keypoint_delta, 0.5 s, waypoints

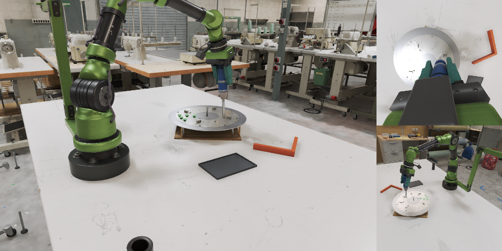R 137 204 1024, 24 96 16, 77 -9 -63, 37. Camera 401, 0 35 94, 100 -1 0

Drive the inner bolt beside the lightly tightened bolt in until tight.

R517498485513496489458506535
